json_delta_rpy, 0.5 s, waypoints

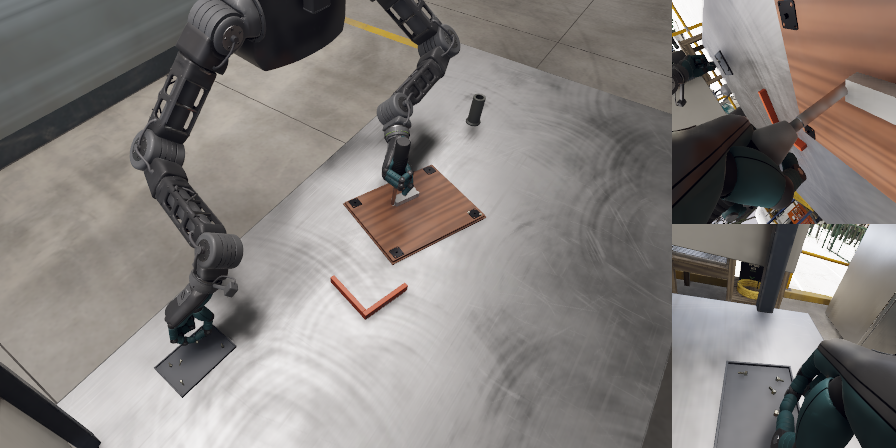R 403 -677 34, 24 -9 -97, -38 -92 -1, 0, tips 17 39 106, 19 52 108, 7 45 63, -10 43 56. L 511 -69 121, 96 -9 -26, 17 93 32, 0, tips 37 -65 102, 19 -35 72, 5 -34 71, -9 -30 68. Base. Camera 936 -801 962, -45 47 -76, 72 69 0

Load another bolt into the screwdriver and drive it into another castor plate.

{"right": {"position": {"x": 23.3, "y": 91.4, "z": 60.0}, "rotation": {"roll": -1.0, "pitch": -2.3, "yaw": 28.4}, "thumb": {"thumb_x": 0.9, "thumb_y": 4.9, "thumb_z": -2.3}, "index": {"index_x": 1.0, "index_y": -5.1, "index_z": -3.1}, "middle": {"middle_x": 0.0, "middle_y": 0.1, "middle_z": 0.0}, "ring": {"ring_x": 0.0, "ring_y": 0.1, "ring_z": 0.0}}, "left": {"position": {"x": -5.8, "y": -5.5, "z": 8.0}, "rotation": {"roll": 2.7, "pitch": -4.5, "yaw": 0.0}, "thumb": {"thumb_x": -3.2, "thumb_y": -8.9, "thumb_z": -5.0}, "index": {"index_x": 1.3, "index_y": -8.9, "index_z": -16.9}, "middle": {"middle_x": 0.7, "middle_y": -9.8, "middle_z": -18.9}, "ring": {"ring_x": -0.4, "ring_y": -11.9, "ring_z": -20.3}}, "base": {"forward": -0.4, "left": -0.1, "turn_left": 0.0}}
